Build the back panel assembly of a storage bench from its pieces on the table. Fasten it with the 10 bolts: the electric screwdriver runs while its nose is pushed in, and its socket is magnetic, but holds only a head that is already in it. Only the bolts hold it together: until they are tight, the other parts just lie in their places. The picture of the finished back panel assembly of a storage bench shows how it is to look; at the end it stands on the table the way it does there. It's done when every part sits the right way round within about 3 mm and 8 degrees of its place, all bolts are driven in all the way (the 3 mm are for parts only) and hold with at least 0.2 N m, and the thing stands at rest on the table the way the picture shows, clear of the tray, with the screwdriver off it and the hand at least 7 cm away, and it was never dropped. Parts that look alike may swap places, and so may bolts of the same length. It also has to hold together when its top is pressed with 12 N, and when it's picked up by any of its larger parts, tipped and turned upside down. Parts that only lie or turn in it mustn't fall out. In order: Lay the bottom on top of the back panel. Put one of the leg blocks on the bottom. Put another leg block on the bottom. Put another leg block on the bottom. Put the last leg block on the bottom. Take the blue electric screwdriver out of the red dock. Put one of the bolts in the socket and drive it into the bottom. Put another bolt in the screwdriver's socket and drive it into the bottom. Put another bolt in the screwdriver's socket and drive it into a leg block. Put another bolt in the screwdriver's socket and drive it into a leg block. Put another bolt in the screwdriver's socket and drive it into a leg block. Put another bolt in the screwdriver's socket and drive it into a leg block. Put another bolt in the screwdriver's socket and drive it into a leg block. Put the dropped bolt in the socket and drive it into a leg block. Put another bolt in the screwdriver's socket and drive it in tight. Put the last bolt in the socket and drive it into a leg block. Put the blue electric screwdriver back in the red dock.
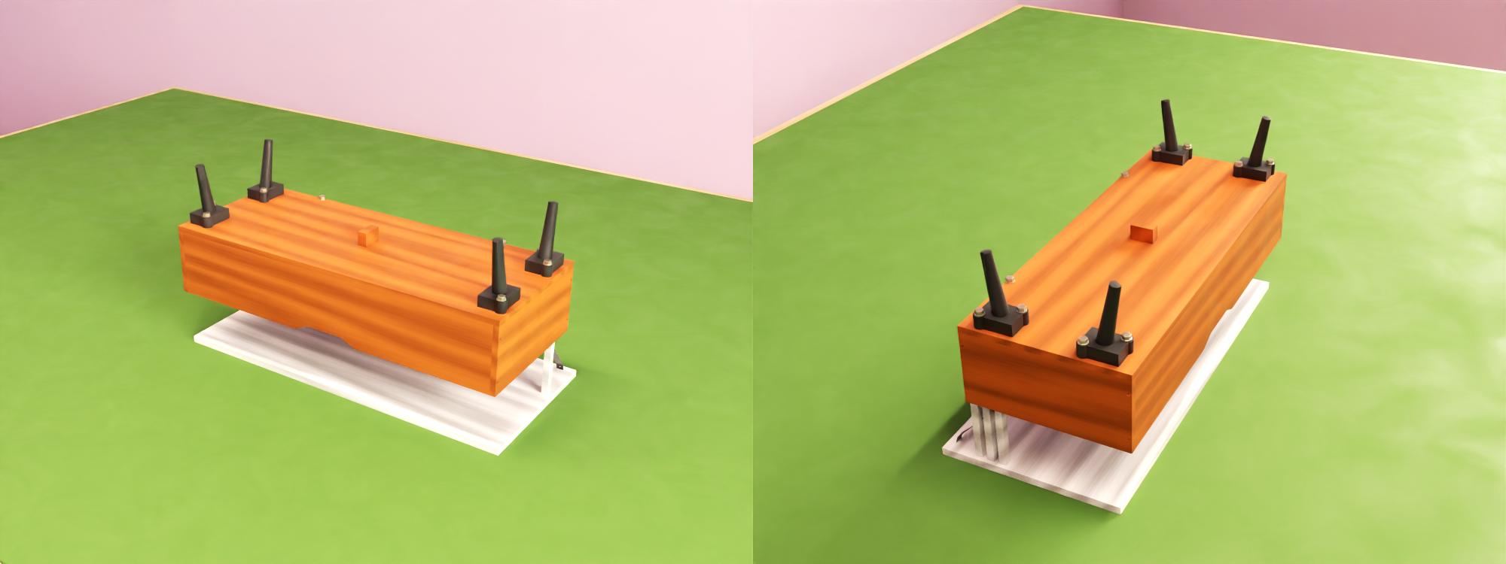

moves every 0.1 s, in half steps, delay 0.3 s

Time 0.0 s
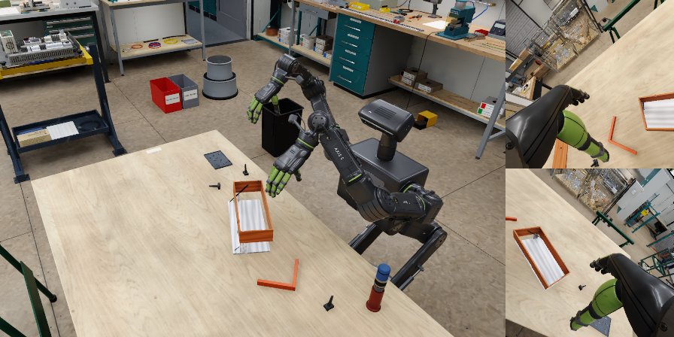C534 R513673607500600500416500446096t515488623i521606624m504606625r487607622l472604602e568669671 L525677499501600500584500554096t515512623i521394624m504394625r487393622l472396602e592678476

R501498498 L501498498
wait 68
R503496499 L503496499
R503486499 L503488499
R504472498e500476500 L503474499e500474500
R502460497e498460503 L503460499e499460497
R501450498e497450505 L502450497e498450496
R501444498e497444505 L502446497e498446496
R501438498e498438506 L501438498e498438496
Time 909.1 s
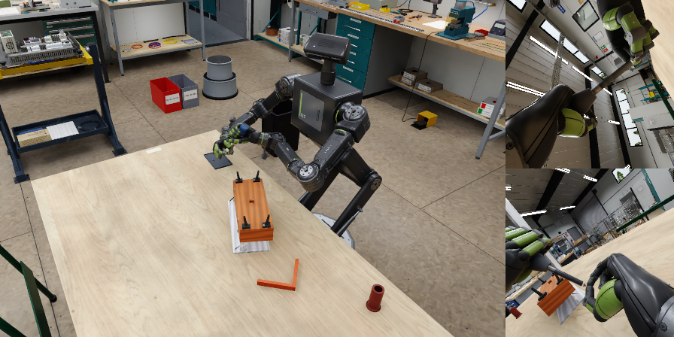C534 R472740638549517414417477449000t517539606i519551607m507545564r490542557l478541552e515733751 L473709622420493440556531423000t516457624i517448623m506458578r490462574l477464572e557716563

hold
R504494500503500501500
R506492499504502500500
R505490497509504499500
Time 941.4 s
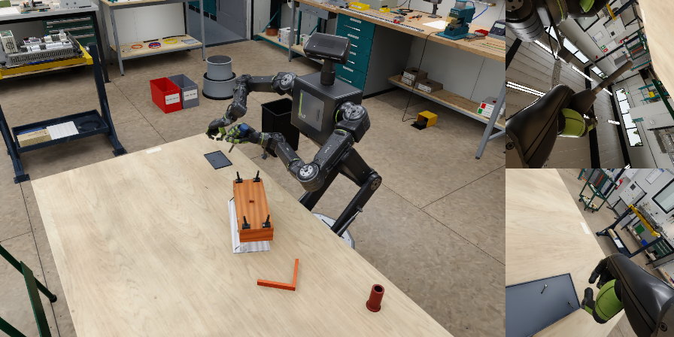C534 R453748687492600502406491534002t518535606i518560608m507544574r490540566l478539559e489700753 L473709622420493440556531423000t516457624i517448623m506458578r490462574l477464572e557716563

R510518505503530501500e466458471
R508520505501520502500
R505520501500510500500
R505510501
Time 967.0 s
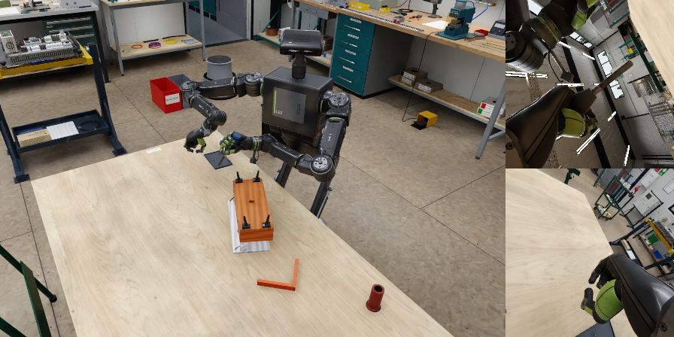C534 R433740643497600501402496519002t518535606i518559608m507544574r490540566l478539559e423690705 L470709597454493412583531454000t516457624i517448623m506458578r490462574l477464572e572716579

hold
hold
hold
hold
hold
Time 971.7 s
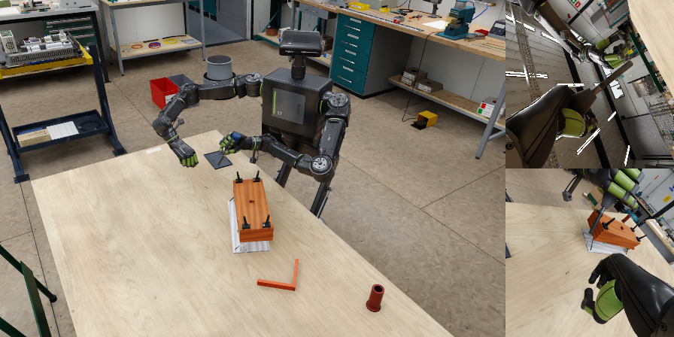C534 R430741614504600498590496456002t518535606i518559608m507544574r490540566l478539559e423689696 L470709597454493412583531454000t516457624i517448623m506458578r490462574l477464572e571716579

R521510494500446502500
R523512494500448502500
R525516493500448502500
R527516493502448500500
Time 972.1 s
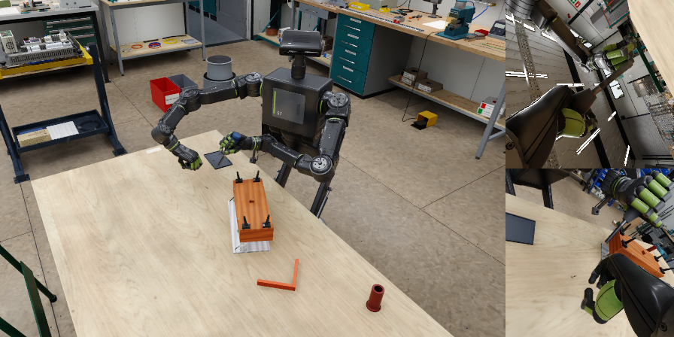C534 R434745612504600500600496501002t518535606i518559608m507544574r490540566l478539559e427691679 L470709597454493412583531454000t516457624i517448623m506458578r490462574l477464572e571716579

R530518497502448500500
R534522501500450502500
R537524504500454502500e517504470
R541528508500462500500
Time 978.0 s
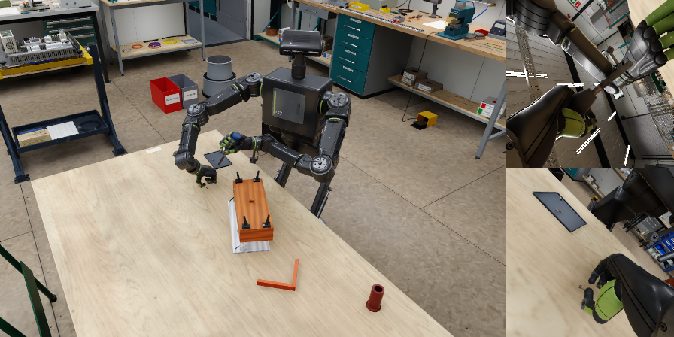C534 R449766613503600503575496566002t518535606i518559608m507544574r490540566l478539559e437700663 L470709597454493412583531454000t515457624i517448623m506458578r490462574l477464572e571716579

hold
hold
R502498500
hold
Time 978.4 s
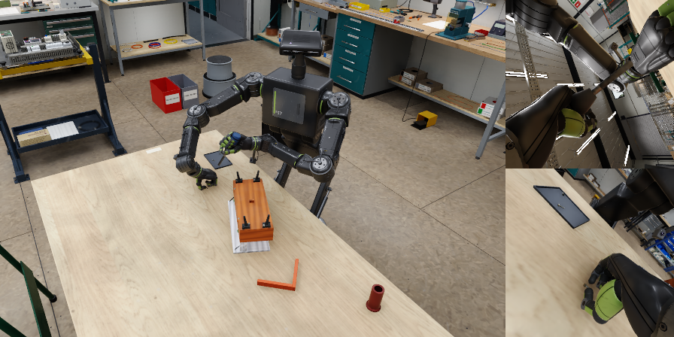C534 R449769613502600502575497566002t518535606i518559608m507544574r490540566l478539559e437702663 L470709597454493412583531454000t515457624i517448623m506458578r490462574l477464572e571716579

hold
Lt503485494
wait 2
R502498502
Lt502486495
R502500502
hold
R504500500
R504500500
R502500502
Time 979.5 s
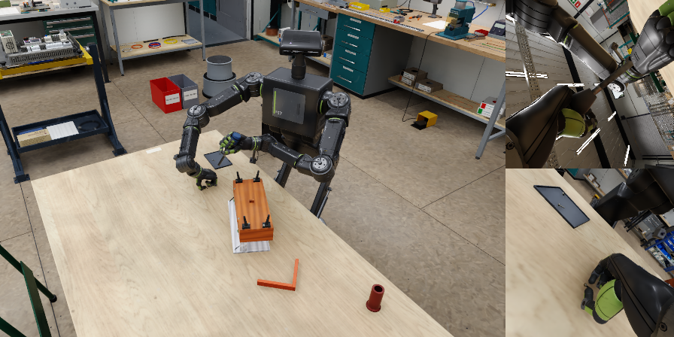C534 R449770613502600502575497566002t518535606i518559608m507544574r490540566l478539559e437702663 L470709597454493412583531454000t516457624i517448623m506458578r490462574l477464572e571716579

R502500502
R502500502
R502500502
hold
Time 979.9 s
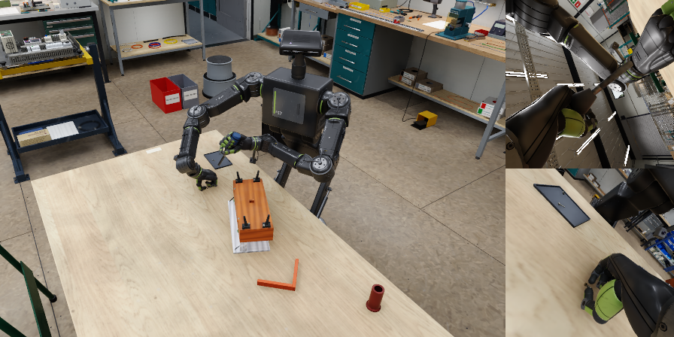C534 R449770613502600502575497566002t518535606i518559608m507544574r490540566l478539559e437702662 L470709597454493412583531454000t516457624i517448623m506458578r490462574l477464572e571716579

Rt499503500i500497500
Rt500504500i501495500
R502500500
Rt500503500i500496500
Ri500496500
R502500502
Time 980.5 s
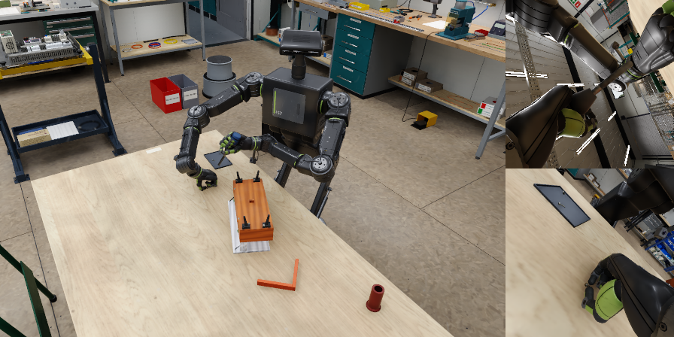C534 R449770613502600502575497566000t517537606i519556607m507544574r490540566l478539559e438702662 L470709597454493412583531454000t516457624i517448623m506458578r490462574l477464572e571716579

Rt500503501i500500501
Rt500500499i500499499r500500499
Rt501503498i501497498m500500497r500500497l500501498
Rl501500497
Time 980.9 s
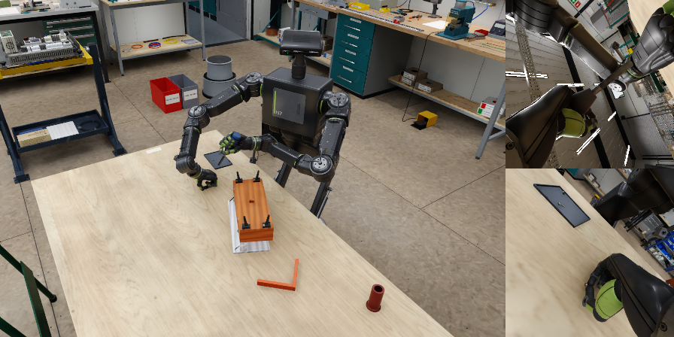C534 R449770613502600502575497566000t517539606i519553608m507544574r490540566l478539559e438702662 L470709597454493412583531454000t516457624i517448623m506458578r490462574l477464572e571716579

Ri501496498m500500497r500500497l501501497
Rm500500497r500500497l501501498e529570511
Rm500500497r500500497l500500498
Rt500503498m500500497r500500497l500500498
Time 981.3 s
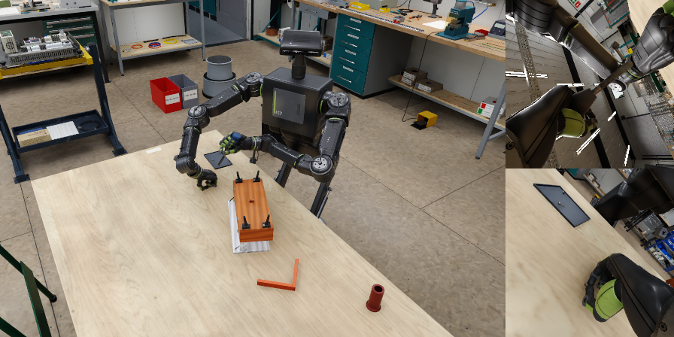C534 R449770613502600502575497566000t518539606i520553607m507544571r490540564l479539557e438702662 L470709597454493412583531454000t516457624i517448623m506458578r490462574l477464572e571716579

Rm500500497r500500497l500500498
Rm500500497l500501498
Rm500500497r500501497l500501498
Rm500500497l500501498
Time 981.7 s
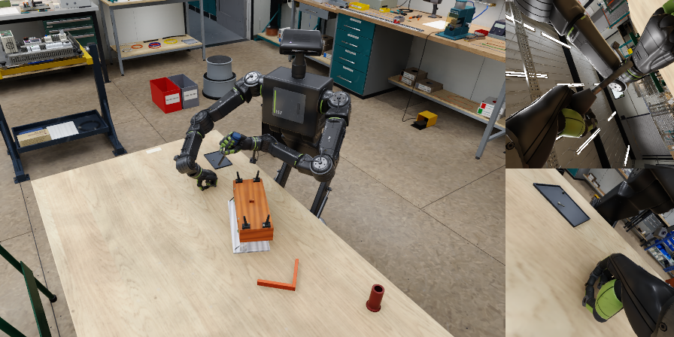C534 R449770613503600502575497566000t518539605i520552607m507544567r490540560l479540554e441711664 L470709596454493412583531454000t516457624i517448623m506458578r490462574l477464572e571716579

Rm500501498
Rm500501498r499501499l500501499
hold
hold
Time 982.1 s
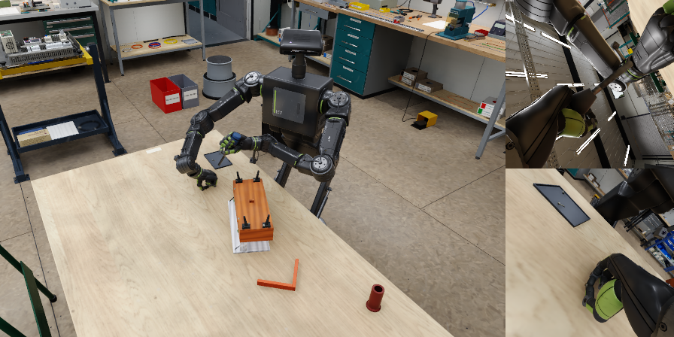C534 R449770613502600502575497566000t518539605i520552607m507544564r490541557l479541552e441711664 L470709596454493412583531454000t516457624i517448623m506458578r490462574l477464572e571716579

Rr500501499
hold
R500496502r500501499
R496480500e492484499
R488464499500504500500e484468500
R474454499500514500500e478458502
R460452500500526500500e475454509
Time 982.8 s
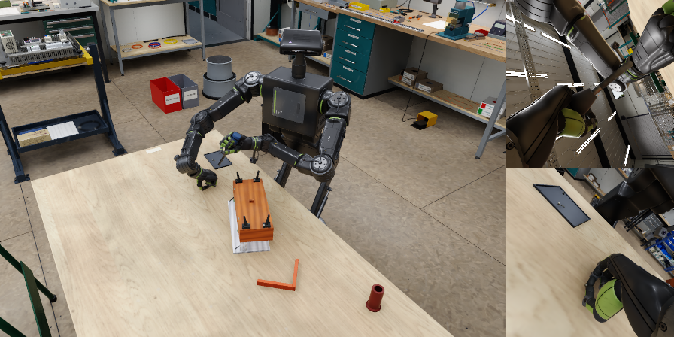C534 R449770613502600503575497566000t518539605i520552607m507545563r490543556l478542551e441711664 L470709597454493412583531454000t516457624i517448623m506458578r490462574l477464572e571716579

R462458506500538500500
R471466513500546500500e472480541
R482474522500550500500
R489476525500550500500
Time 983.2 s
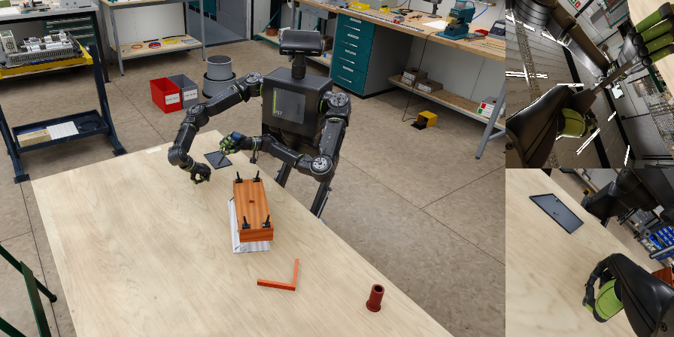C534 R442760612502600502584497555000t518539605i520552607m507545563r490543556l478542551e436702665 L470709597454493412583531454000t516457624i517448623m506458578r490462574l477464572e571716579

R493480527500550498500t501503499
R495484529498550498500
R497488530498550500500
R499492532500550500500
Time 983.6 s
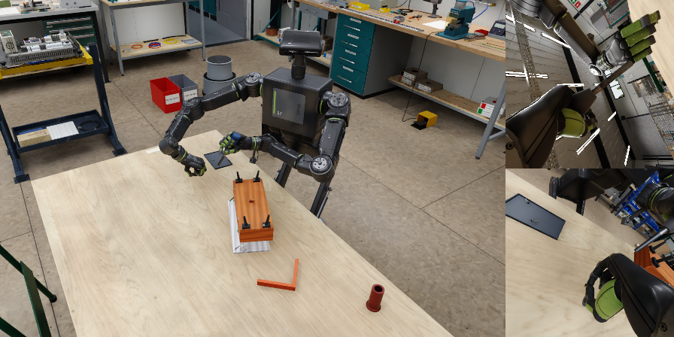C534 R438755617503600501598497520000t518539605i520552607m507545563r490543556l478542551e430700677 L470709597454493412583531454000t516457624i517448623m506458578r490462574l477464572e571716579

R499492532500552500500
R501492530500552500500
R505494532500550500500i500496498
R507496533500550500500
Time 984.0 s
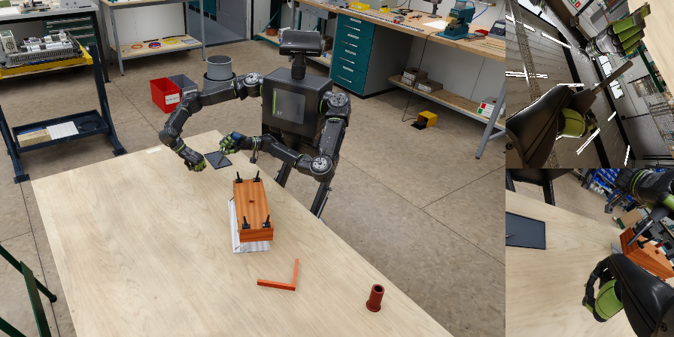C534 R436753624503600499598497481000t518539605i520552607m507545563r490543556l478542551e426699694 L470709597454493412583531454000t516457624i517448623m506458578r490462574l477464572e571716579

R507498533500550500500
R510500535498548498500
R510500537498550500500
R512500537500550500500
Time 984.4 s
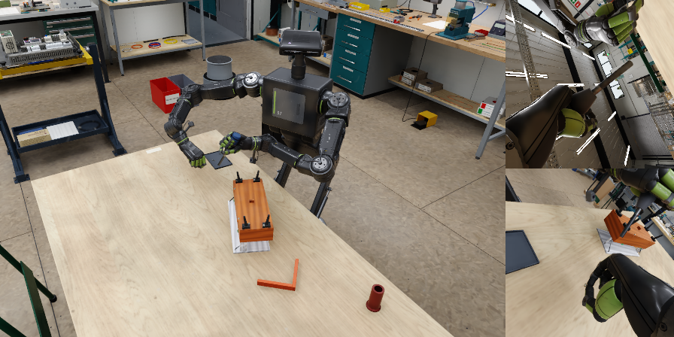C534 R437753631502600499583497445000t518539605i519552607m507545563r490543556l478542551e425696712 L470709597454493412583531454000t516457624i517448623m506458578r490462574l477464572e571716579

R514502537500548500500 Lt503485494
R516506537500548500500
R518508538500548500500t500503499
R520508538500548500500
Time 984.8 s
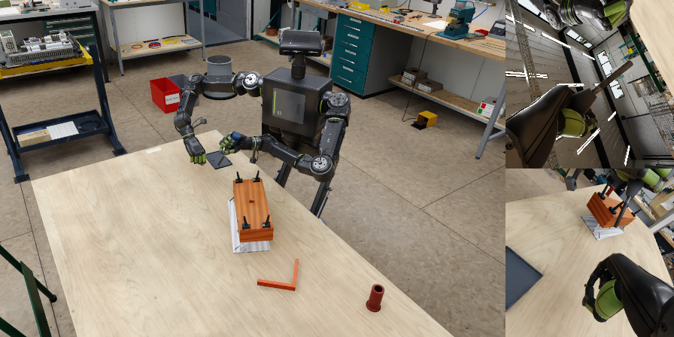C534 R439753639502600497557497418000t518539605i519552607m507545563r490543556l478542551e428689729 L470709597454493412583531454000t516457624i517448623m506458578r490462574l477464572e571716579

R524508538500546500500
R526510538500544500500t500504499
R528514537500540500500
R530518537500538500500
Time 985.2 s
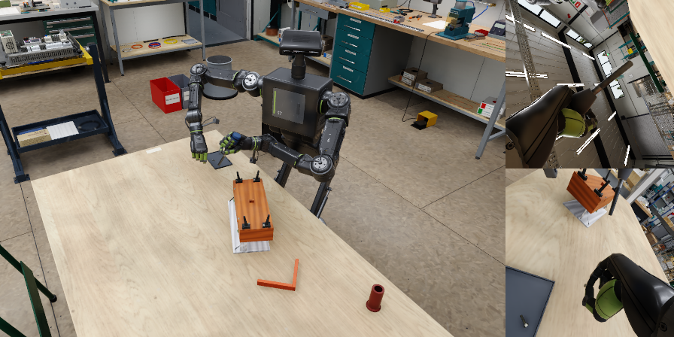C534 R443756648500600497519497402000t518539606i519552607m507545563r490543556l478542551e433678742 L470709597454493412583531454000t516457624i517448623m506458578r490462574l477464572e572716579

R532522535500534500500i501495497
R537526532500530500500
R537526528500524500500
R532524519498514500500
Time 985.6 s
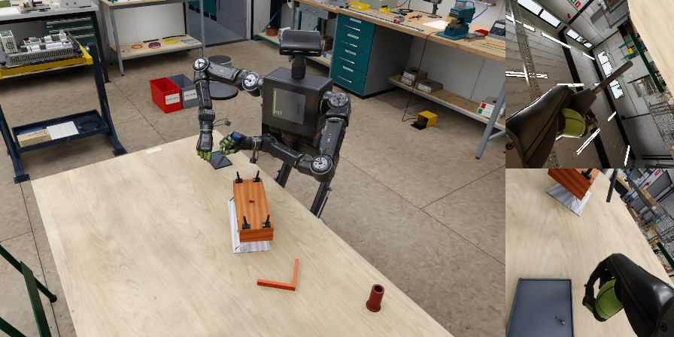C534 R448760655500600497493497400000t518540606i519552608m507545563r490543556l478542551e435674745 L470709597454493412583531454000t516457624i517448623m506458578r490462574l477464572e572716579

R521524510
R510522503
R502516502t500503499
hold
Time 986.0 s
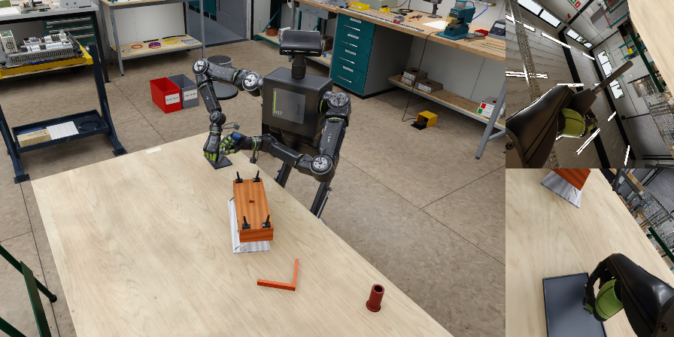C534 R455766661499600496479496402000t518540606i519552608m507545563r490543556l478542551e435676745 L470709597454493412583531454000t516457624i517448623m506458578r490462574l477464572e571716579

Rt500501499i500498498
R502498500t500500499i500500501
Rt500498500i500502500
Rt500496500i499505500
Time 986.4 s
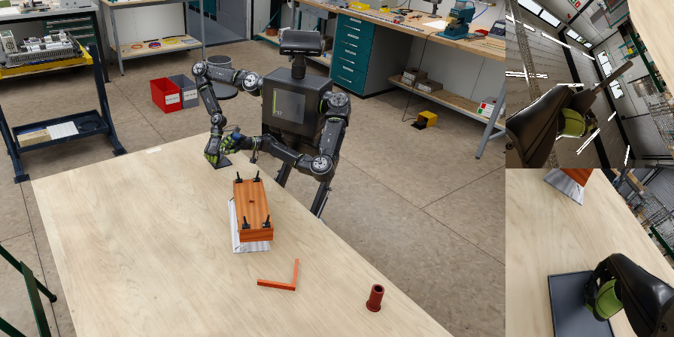C534 R456769661499600497479497402000t518540606i519552608m507545563r490543556l478542551e434678744 L470709597454493412583531454000t516457624i517448623m506458578r490462574l477464572e571716579

Rt500495500i499506499m500500501r500500501
Rt500497500i499505500m500499505r500498504l501498503
Rm500499506r500499503l500499503
Rm500500506r500498507l501498505 Lt502486494
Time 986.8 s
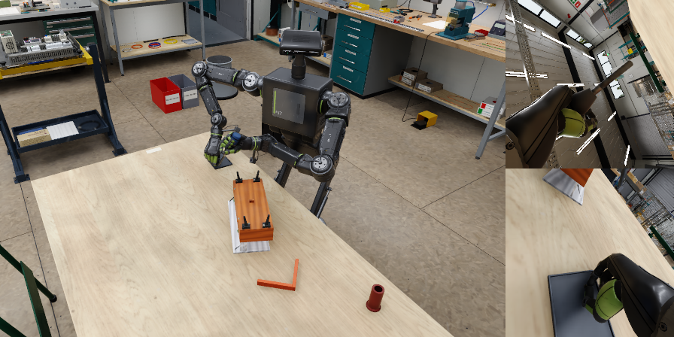C534 R456769661499600497479497402000t518537606i519555608m507545563r490543556l478542551e434678744 L470709597454493412583531454000t516457624i517448623m506458578r490462574l477464572e571716579

Rm499500506l500499503
Rm500500502 Lt502486495
Rm500500502r500500502l500500502
Rm500500502r500500502
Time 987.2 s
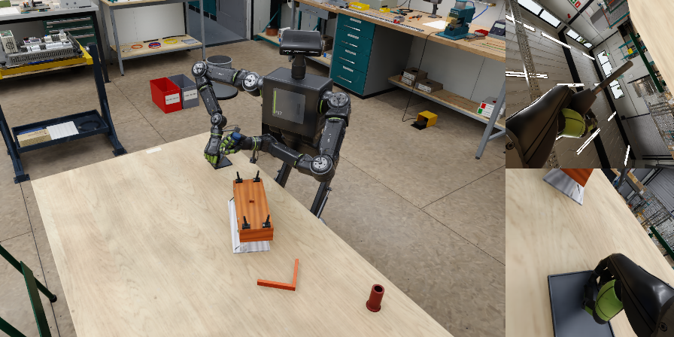C534 R456769661499600497479497402001t518535606i518559608m507544570r490540563l479540556e434678744 L470709597454493412583531454000t516457624i517448623m506458578r490462574l477464572e571716579

Rr500500502
Rm500500502l500500502
Rm500500502
hold
Rl500499501
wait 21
R502492500
R504476500
R504456500
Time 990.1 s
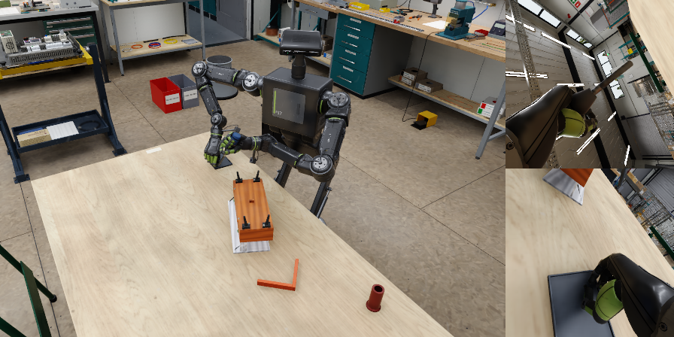C534 R456769661499600497479497402001t518535606i518559608m507543574r490540566l478539560e434678744 L470709597454493412583531454000t516457624i517448623m506458578r490462574l477464572e571716579

R502448500
R502468500
R502488500
hold
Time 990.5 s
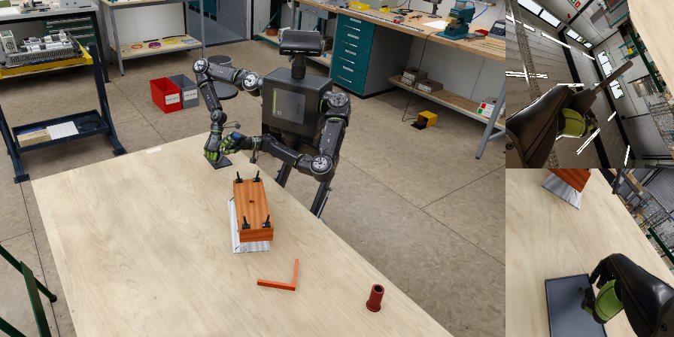C534 R456762661499600497479497402001t518535606i518559608m507543574r490540566l478539560e435675745 L470709597454493412583531454000t516457624i517448623m506458578r490462574l477464572e571716579

hold
hold
R502498500
hold
hold
